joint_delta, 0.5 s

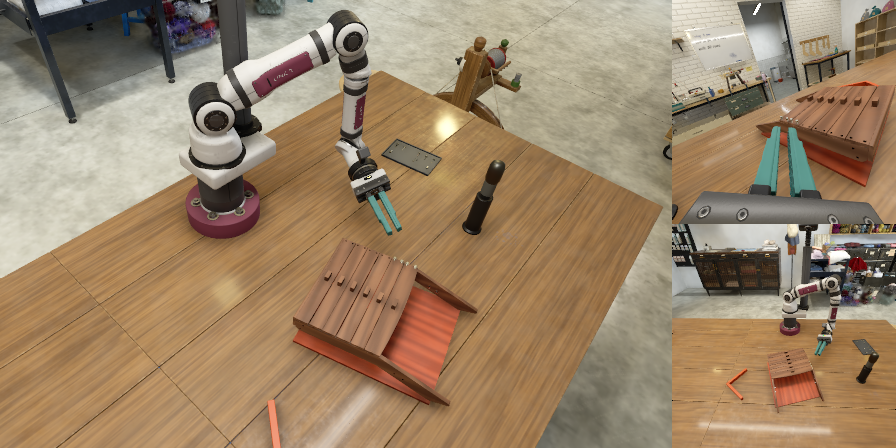R joints -61 59 119 -121 96 -11, 365 165 102, 88 -44 -17, -47 -81 -34, 10. Camera 682 -484 829, -41 56 -72, 75 65 8

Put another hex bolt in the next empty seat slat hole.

R410547239744548691500
